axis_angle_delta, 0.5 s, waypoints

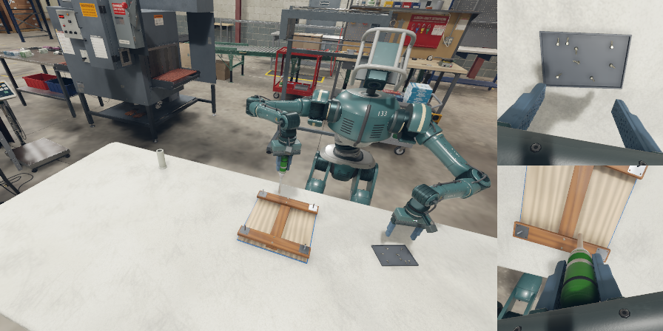R 431 -287 1027, 0 0 -100, 50 -87 0, 31. L 452 218 855, 0 -1 -100, 20 -98 1, 85. Base. Camera 1263 -159 1595, -78 -26 -56, -34 94 4

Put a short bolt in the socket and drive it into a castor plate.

right position: 0.0 0.0 0.1; gripper: 0.0
left position: -0.2 2.6 -1.9; rotation: 0.00 0.00 -1.00 32.7; gripper: 2.2
base: 0.0 0.0 0.0
